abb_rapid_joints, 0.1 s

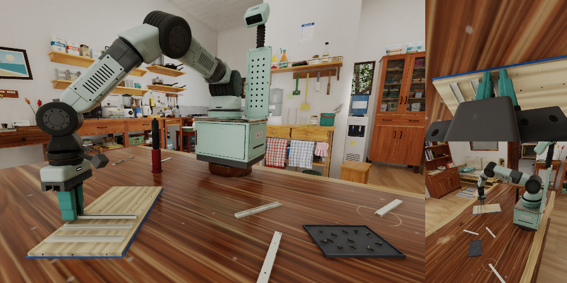R joints -7 71 -26 74 37 43 24, 575 -110 27, 0 0 -100, -82 -57 0, 13. Camera 739 405 270, -82 -55 -16, -56 83 1
MoveAbsJ [-7.0,71.1,-25.9,74.4,37.3,43.0,24.1], vmax, fine, tool0;
g_MoveTo 13.4;

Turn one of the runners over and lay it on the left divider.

MoveAbsJ [-6.9,71.1,-25.8,74.5,37.4,42.8,24.0], vmax, fine, tool0;
g_MoveTo 4.1;
